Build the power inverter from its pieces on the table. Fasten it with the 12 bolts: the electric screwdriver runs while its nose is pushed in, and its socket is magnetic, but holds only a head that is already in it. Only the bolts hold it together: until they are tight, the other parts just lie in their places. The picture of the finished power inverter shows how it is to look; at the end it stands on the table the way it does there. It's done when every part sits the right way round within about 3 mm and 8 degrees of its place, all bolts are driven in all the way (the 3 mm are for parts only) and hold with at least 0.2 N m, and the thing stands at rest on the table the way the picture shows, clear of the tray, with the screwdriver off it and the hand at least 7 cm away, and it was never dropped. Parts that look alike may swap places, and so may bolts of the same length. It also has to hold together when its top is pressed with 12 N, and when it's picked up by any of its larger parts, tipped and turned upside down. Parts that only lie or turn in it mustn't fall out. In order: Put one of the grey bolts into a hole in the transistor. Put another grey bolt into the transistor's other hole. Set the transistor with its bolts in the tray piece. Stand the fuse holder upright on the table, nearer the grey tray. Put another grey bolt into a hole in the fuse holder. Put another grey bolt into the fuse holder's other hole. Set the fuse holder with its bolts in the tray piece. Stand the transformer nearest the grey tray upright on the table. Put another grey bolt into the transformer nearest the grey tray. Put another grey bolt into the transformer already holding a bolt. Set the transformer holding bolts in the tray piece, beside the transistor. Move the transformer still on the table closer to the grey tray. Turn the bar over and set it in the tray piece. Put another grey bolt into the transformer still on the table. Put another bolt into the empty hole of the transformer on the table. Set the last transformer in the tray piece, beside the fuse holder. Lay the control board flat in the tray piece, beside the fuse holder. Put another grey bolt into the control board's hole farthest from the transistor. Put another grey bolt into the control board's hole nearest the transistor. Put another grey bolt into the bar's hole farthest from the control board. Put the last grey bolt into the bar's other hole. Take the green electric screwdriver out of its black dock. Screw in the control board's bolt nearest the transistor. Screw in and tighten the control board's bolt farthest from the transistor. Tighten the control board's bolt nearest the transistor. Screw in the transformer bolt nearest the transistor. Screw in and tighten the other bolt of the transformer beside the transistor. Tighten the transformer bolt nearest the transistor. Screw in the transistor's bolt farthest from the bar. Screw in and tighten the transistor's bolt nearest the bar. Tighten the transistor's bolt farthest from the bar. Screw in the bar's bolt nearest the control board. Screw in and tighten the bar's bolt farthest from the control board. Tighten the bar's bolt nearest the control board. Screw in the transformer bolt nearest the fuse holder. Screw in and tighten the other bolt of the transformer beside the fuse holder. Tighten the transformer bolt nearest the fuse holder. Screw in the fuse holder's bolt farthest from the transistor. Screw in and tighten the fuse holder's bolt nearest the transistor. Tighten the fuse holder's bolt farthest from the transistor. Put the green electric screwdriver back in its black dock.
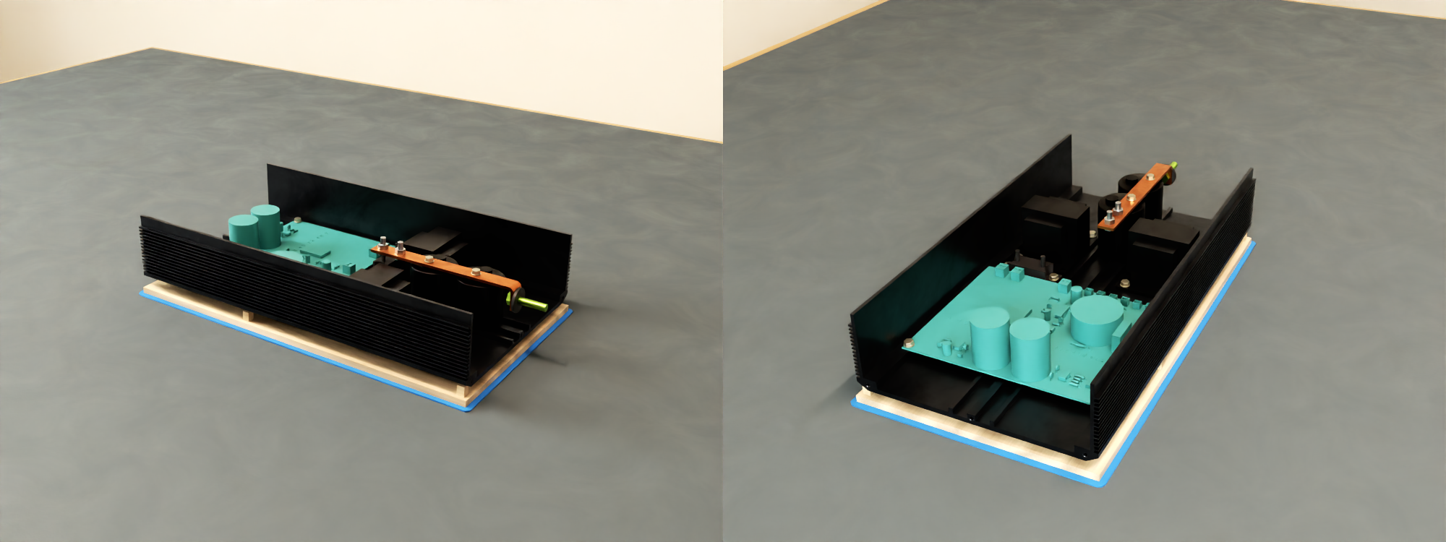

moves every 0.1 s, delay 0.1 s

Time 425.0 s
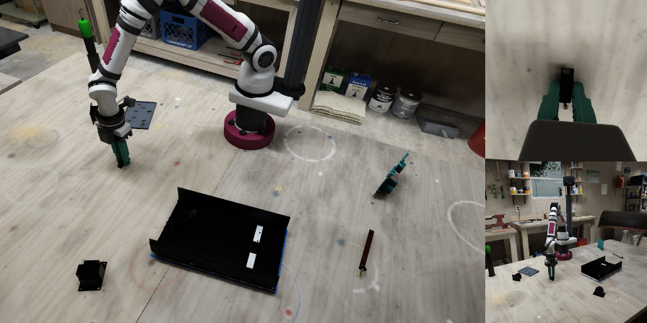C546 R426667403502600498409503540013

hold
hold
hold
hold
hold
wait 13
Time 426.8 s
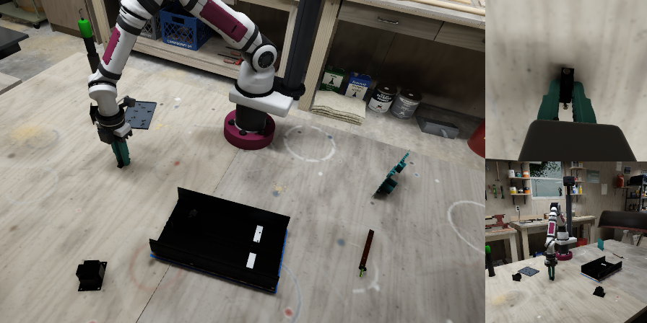C546 R426667403502600498409503540013

hold
hold
hold
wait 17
R500497500
R500494499
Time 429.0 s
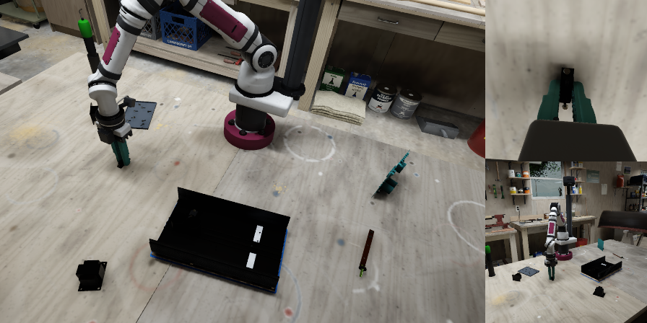C546 R426667403502600498409503540013

R502487497
R506480494
R513474489500499500500
R518470483
R524469478500498499500
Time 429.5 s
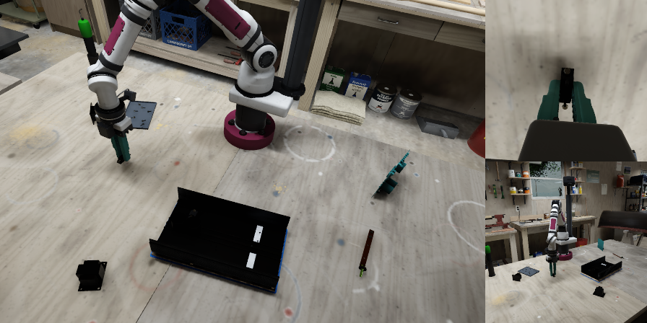C546 R429657399501600498408502540013

R529468473
R532471470500498499500
R533474468500498499500
R534478467499497498500
R536481465
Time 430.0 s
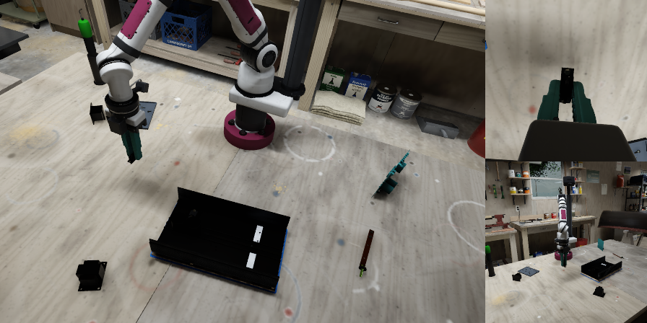C546 R445641384501600499407501537013

R537485464500498499500
R537489463500497499500
R537495463499497499500
R538501463499498499500
R538507463499498499500
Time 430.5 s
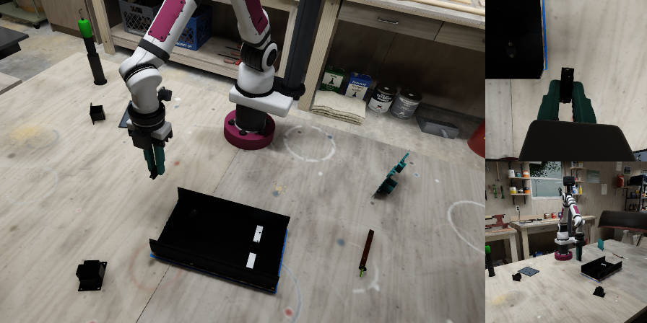C546 R464636365501600499405502532013

R538512463499497499500
R537516463
R535520465499498499500
R534525467499498499500
R532528469498498499500
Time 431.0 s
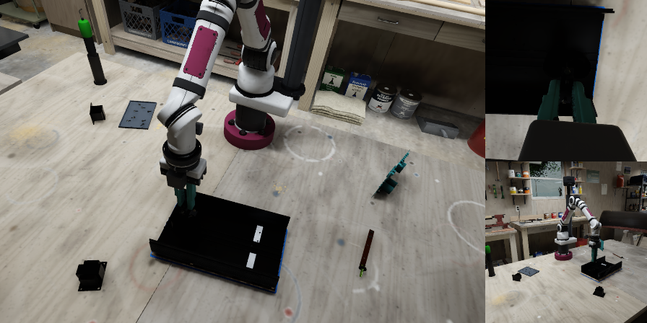C546 R483643346502600500404502528013

R529528472498498499500
R525527476499498499500
R518521482
R511515488
R505508494
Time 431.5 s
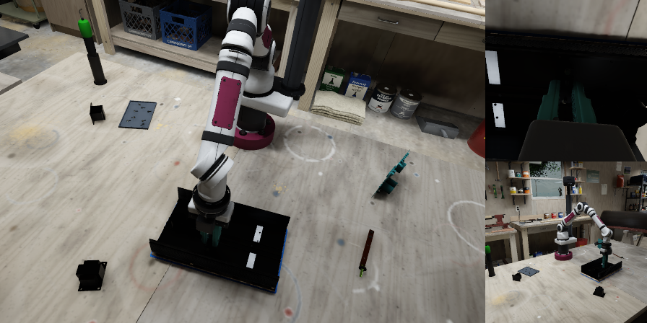C546 R496656333503600500403503526013

R502503498499499500500
hold
hold
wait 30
R500501500
R500504500
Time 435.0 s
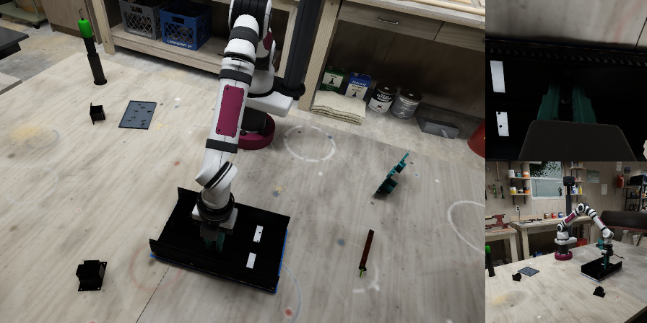C546 R497658332503600499403503525013

R500507501
R500508501
R500508500
R500507500
R500505500
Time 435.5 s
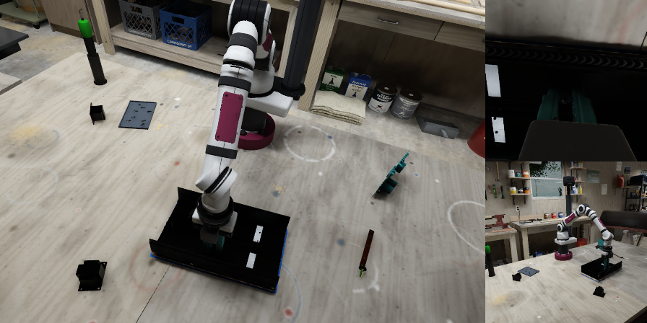C546 R497662333503600499403503525013

R500503500
R500502500
R500502500
R500502500
R500502500
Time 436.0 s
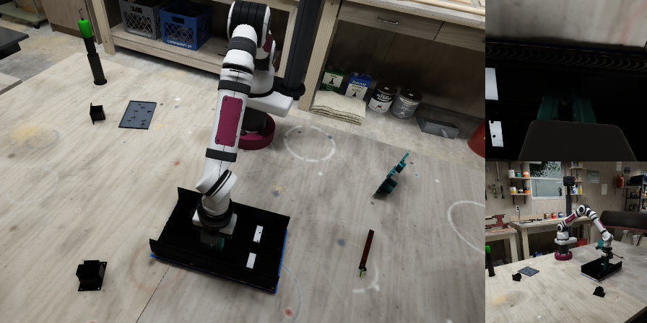C546 R497663333503600499403503525013

R500502500
hold
hold
hold
hold
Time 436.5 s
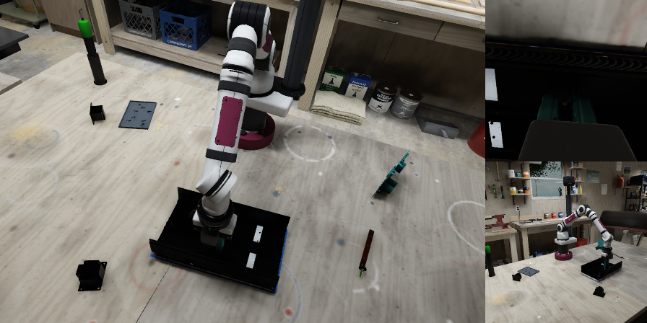C546 R497663333503600498403503525013

hold
hold
hold
hold
hold
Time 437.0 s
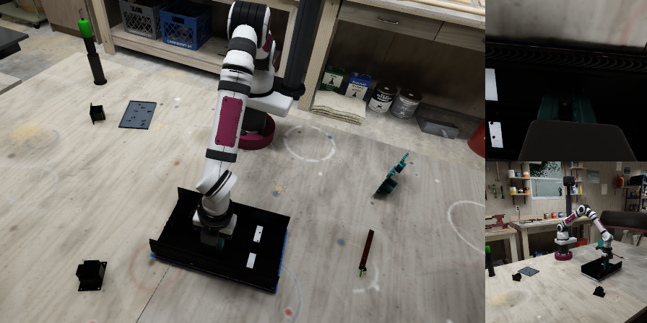C546 R497663333503600498403503525013

hold
hold
hold
hold
hold
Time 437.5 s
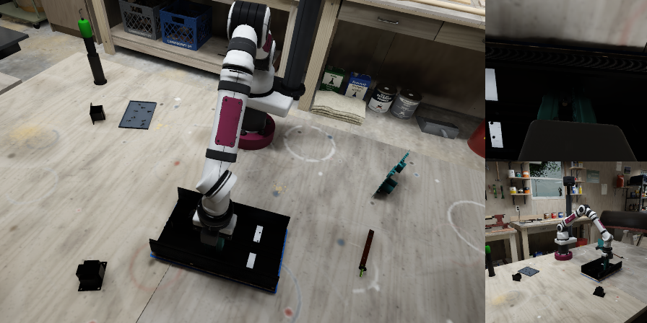C546 R497663333503600498403503525013

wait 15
R500501500500500500514
R500501500500500500506
hold
hold
hold
hold
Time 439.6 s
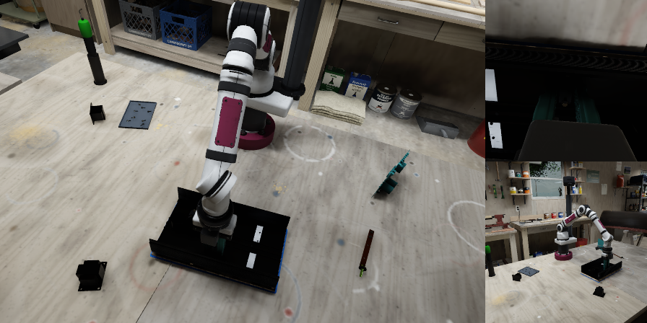C546 R497664333503600498403503525019

hold
hold
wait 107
R500498500
R500495500
R500487500
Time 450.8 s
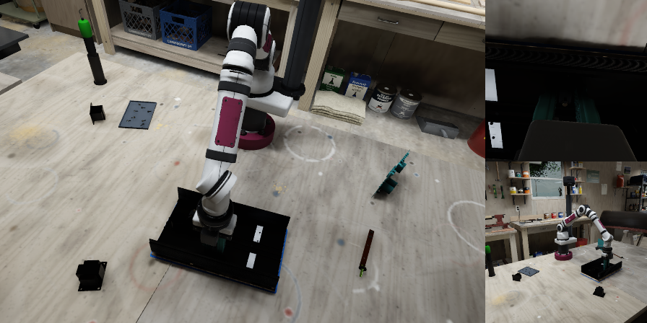C546 R497663333503600498403503525019

R500477500
R499470502500502499500
R496466505501505497533
R489468511501512493500
R481474519501520489500
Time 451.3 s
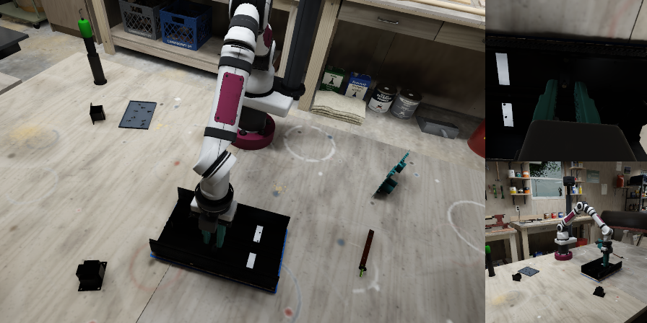C546 R495649334505600498405506530030

R474482527501527485500
R470489532500532482500
R469494533500535481500
R468495533500536481500
R469495533499536481500
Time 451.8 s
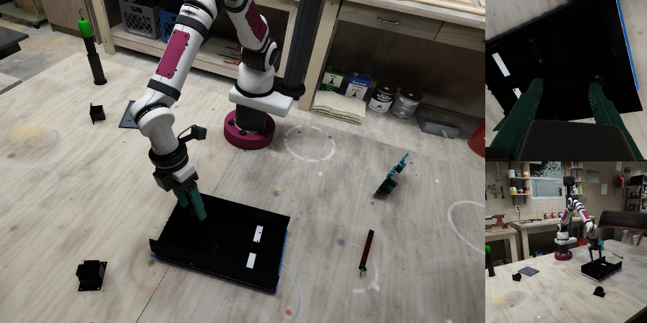C546 R480641349531594486439531573052

R470496532499536482500
R471498530498536482500
R471498530498536482500
R472498530497536483500
R472499530496536483500
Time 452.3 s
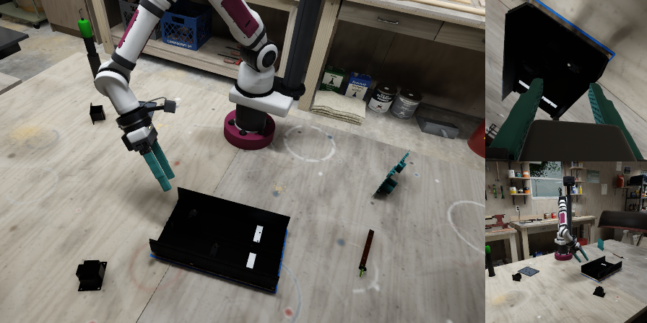C546 R464639366542579456509544589052

R472500531496537483500
R472500531496536484500
R472501531495536485500
R472502531494537485500
R472504533494537485500
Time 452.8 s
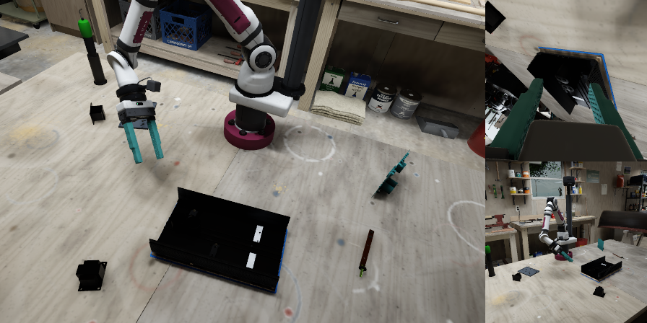C546 R449639383523562425573540555052

R471504535494537486500
R470505536493537487500
R469505537493537487500
R468506540494538488500
R467508542494538490500
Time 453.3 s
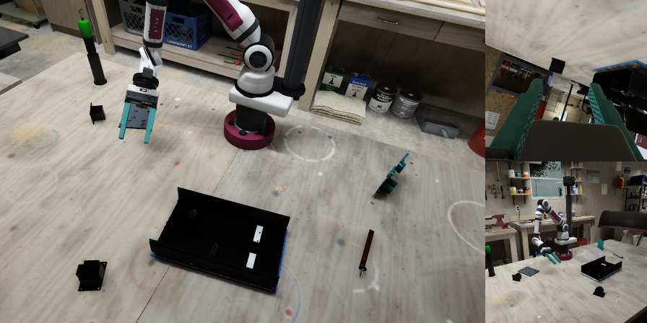C546 R433641404481550415597520490052

R467510544494537492500
R467511546495536493500
R467512548496534494500
R468513548497532495500
R470514548499531497500
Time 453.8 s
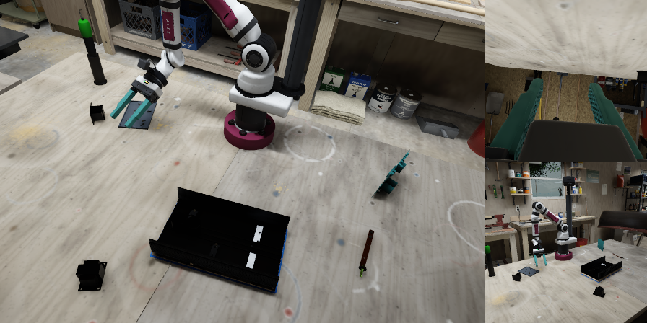C546 R417646429438546437573503431052

R470516549500530498500
R472517547500527499500
R475516543501524500500
R481513533502519500500
R487509522502513500500
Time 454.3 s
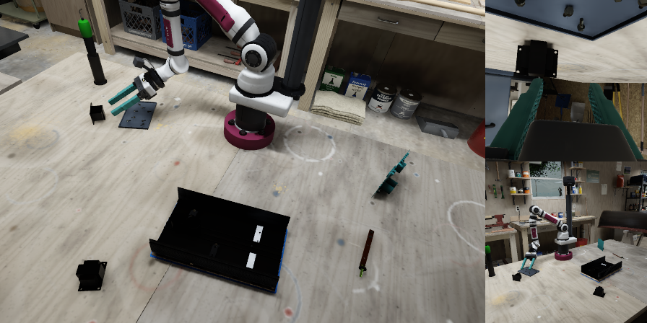C546 R404654453417547471533501406052

R493506512501507500500
hold
R499501501
R500500500500501499500
hold
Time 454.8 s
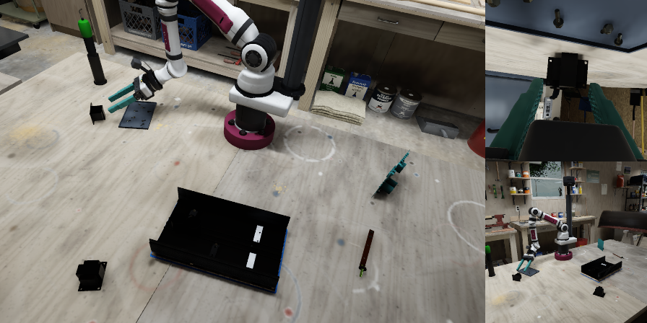C546 R401656457415548479525502403052

R500500499500500500500
hold
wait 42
R499501500
R497502499
R495503497
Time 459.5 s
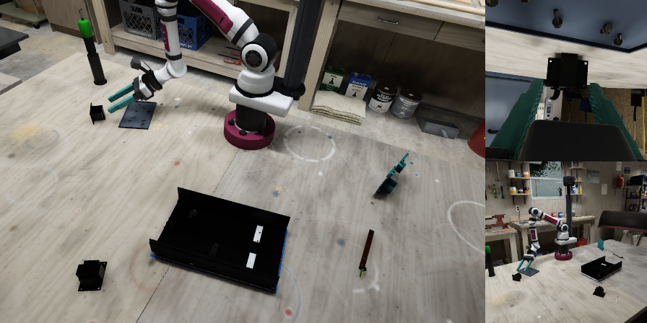C546 R401657457415548479525501403052

R492505496
R490506496
R488506496
R488507496
R488507497
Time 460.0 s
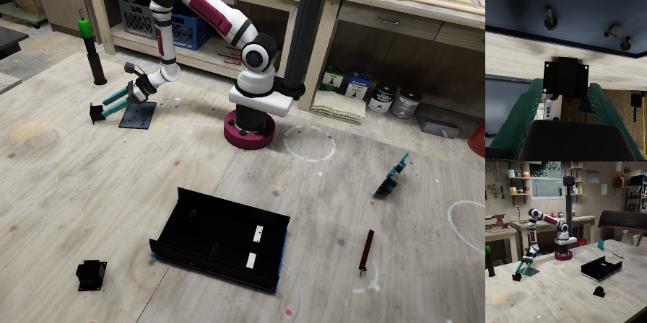C546 R395660455415548479525501403052

R489506497
R490506497
R491504497
R493503498
R496502499
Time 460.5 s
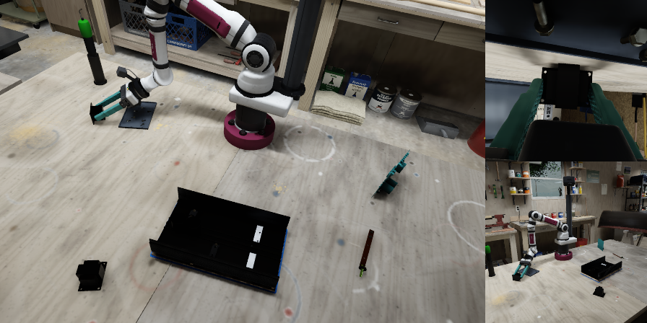C546 R390663453415548479525501403052

hold
hold
R500500500500500500482
hold
hold
hold
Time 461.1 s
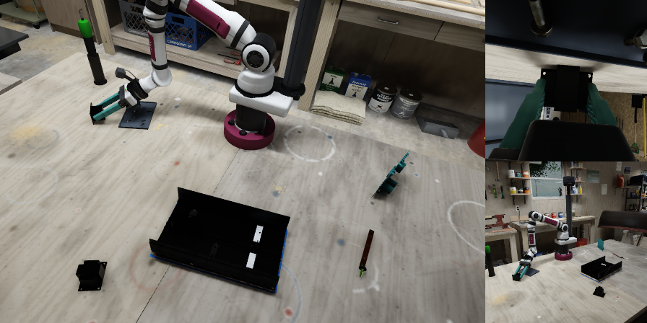C546 R390663453415548479525502403042

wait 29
R500499500
R500496500
R500491499501499500500
R501486496504495501500
R502484492509490503500
R504485488515483505500
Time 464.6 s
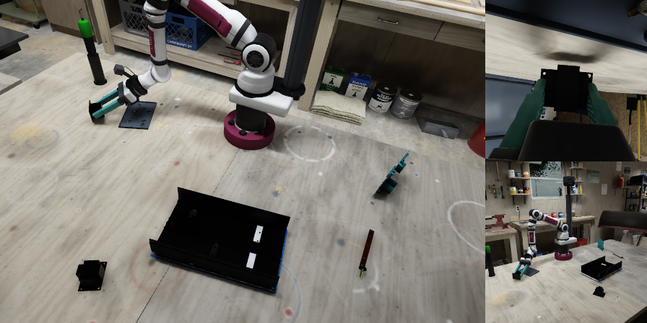C546 R390658452416549476532508405042

R505487484520477506500
R505490481524473507500
R506492479526471508500
R506494478525471509500
R506496479525470510500
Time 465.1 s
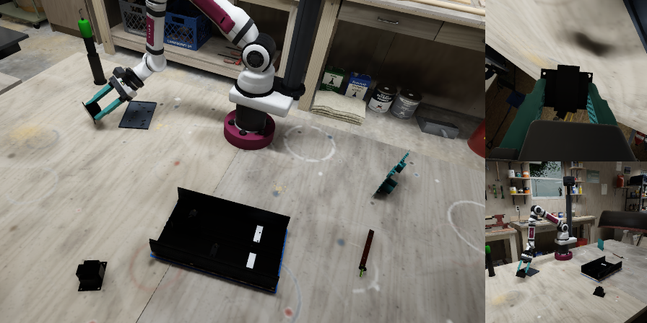C546 R392653441426554460566548443042

R506497480525470511500
R506497481524470512500
R506498481523470512500
R505499482523470513500
R506500481523470513500
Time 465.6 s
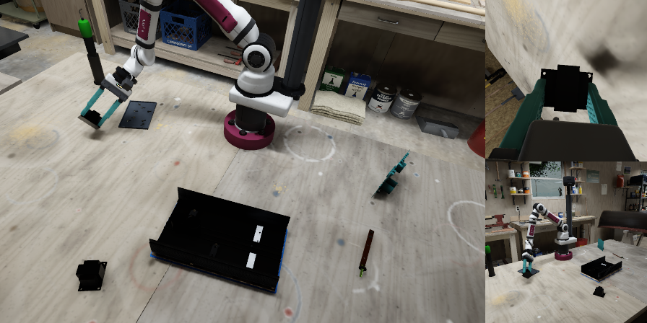C546 R395652430441561448567574511042

R506500482522470513500
R505501482521470514500
R505502482521469514500
R505502482521469514500
R505502483520469514500
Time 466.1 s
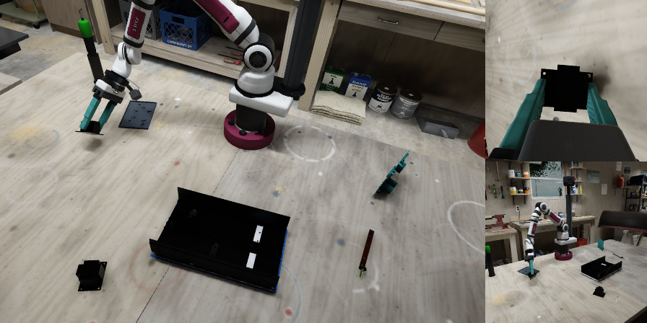C546 R398654419456571445524568569042

R505503483520469514500
R506504483519469514500
R505505483518468514500
R505506483518467514500
R505506483518467514500
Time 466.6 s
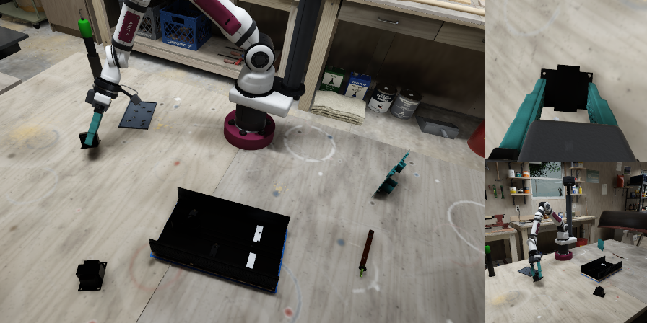C546 R401657410468581451462537585042

R505506484517468513500
R504506485515471512500
R503505488512476511500
R503503491509482508500
R502501495505489504500
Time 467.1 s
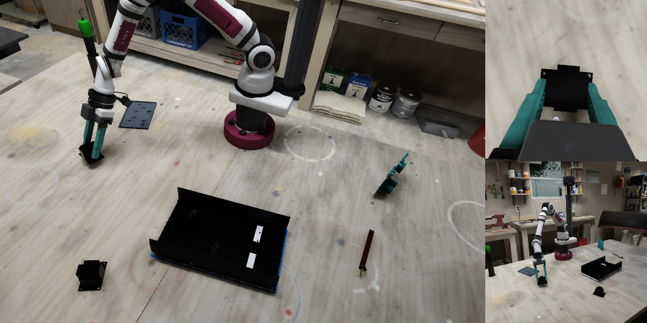C546 R403661402474587459421505561042

R500500498
hold
R500498500500500500500
hold
hold
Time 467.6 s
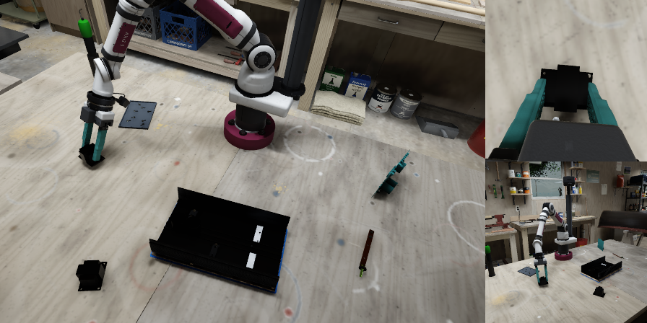C546 R403661402475588459418503558042

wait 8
R500499500
R500500500
R500501500
R500503501
R500505501
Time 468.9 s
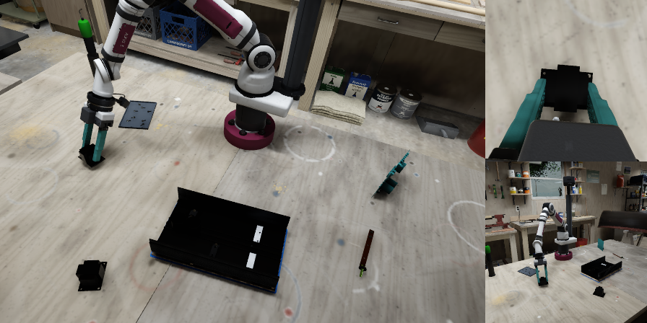C546 R403662402474588459419503558042

R501506500
R501505500
R500503500
R500502500500500501515
R500502500500500501509
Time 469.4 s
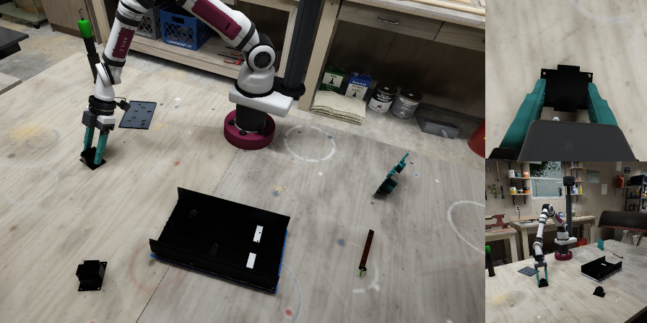C546 R403665402474588459419503558042

R500500500500500500500
hold
hold
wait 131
R501498501
R502495503
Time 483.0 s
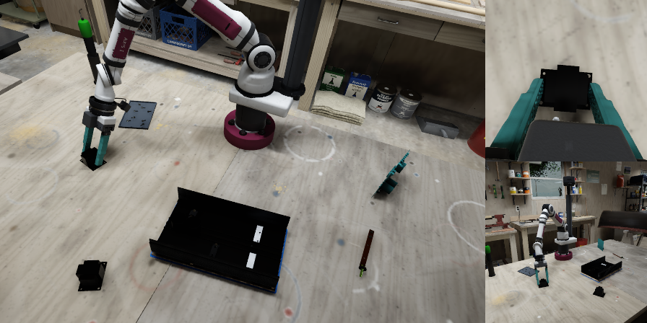C546 R403665402474588459419503558051

R503490505
R505484507500500500466
R507481511501499499500
R508481515502497498500
R508485519504494497500
